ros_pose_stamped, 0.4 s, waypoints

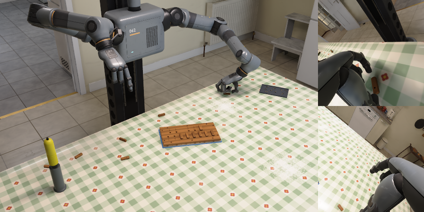R 504 -359 346, 0 0 -100, 100 0 0, 71, tips 17 -13 122, 29 105 124, 6 44 75, -13 40 67. L 425 335 11, 0 0 -100, 57 82 0, 30, tips 17 -15 108, 27 -78 109, 6 -44 75, -13 -40 67. Base. Camera 1477 -869 950, -68 48 -55, 59 81 -2
right_pose: {position: {x: 0.5038, y: -0.3595, z: 0.3458}, orientation: {x: 0.708, y: 0.706, z: 0.001, w: 0.000}}
right_gripper: {position: 0.0707}
right_thumb: {thumb_x: 0.0168, thumb_y: -0.0130, thumb_z: 0.1218}
right_index: {index_x: 0.0290, index_y: 0.1049, index_z: 0.1235}
right_middle: {middle_x: 0.0056, middle_y: 0.0436, middle_z: 0.0753}
right_ring: {ring_x: -0.0131, ring_y: 0.0402, ring_z: 0.0669}
left_pose: {position: {x: 0.4250, y: 0.3353, z: 0.0112}, orientation: {x: -0.300, y: -0.954, z: 0.002, w: 0.001}}
left_gripper: {position: 0.0298}
left_thumb: {thumb_x: 0.0172, thumb_y: -0.0146, thumb_z: 0.1082}
left_index: {index_x: 0.0269, index_y: -0.0782, index_z: 0.1087}
left_middle: {middle_x: 0.0056, middle_y: -0.0437, middle_z: 0.0752}
left_ring: {ring_x: -0.0131, ring_y: -0.0401, ring_z: 0.0665}
base: {forward: 0.0000, left: 0.0000, turn_left: 0.000}

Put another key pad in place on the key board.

right_pose: {position: {x: 0.5039, y: -0.3596, z: 0.3459}, orientation: {x: 0.708, y: 0.706, z: 0.001, w: 0.000}}
right_gripper: {position: 0.0709}
right_thumb: {thumb_x: 0.0168, thumb_y: -0.0126, thumb_z: 0.1220}
right_index: {index_x: 0.0291, index_y: 0.1050, index_z: 0.1235}
right_middle: {middle_x: 0.0056, middle_y: 0.0434, middle_z: 0.0750}
right_ring: {ring_x: -0.0127, ring_y: 0.0401, ring_z: 0.0675}
left_pose: {position: {x: 0.4249, y: 0.3350, z: -0.0023}, orientation: {x: -0.300, y: -0.954, z: 0.002, w: 0.001}}
left_thumb: {thumb_x: 0.0173, thumb_y: -0.0150, thumb_z: 0.1080}
left_index: {index_x: 0.0270, index_y: -0.0778, index_z: 0.1087}
left_middle: {middle_x: 0.0056, middle_y: -0.0437, middle_z: 0.0745}
left_ring: {ring_x: -0.0132, ring_y: -0.0401, ring_z: 0.0665}
